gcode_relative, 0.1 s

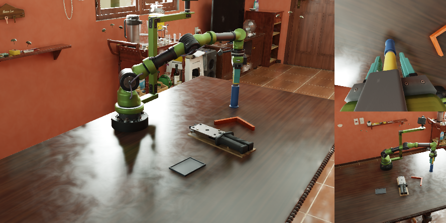R 280 510 152, 2 1 -100, 50 -86 0, 52. Camera 1021 -1156 658, -54 76 -36, 82 58 1

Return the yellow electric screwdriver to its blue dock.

G91 G1 X0.2 Y0.4 Z3.2 A0.2 B-0.2 C0.0 S51.7
